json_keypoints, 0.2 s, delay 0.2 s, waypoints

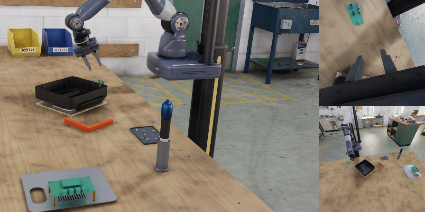R 472 35 124, -44 -2 -90, -86 27 42, 40. Base. Camera 1053 1991 664, -40 -85 -33, -91 40 8
{"arm": {"points": [525.5, 36.9, 231.9, 498.1, 26.8, 111.7, 446.4, 43.0, 137.0]}, "base": [0.0, 0.0, 0.000]}

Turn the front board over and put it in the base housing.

{"arm": {"points": [527.4, -11.0, 225.9, 480.5, -27.5, 112.8, 445.2, 13.0, 136.8]}, "base": [-0.1, 0.2, -0.001]}
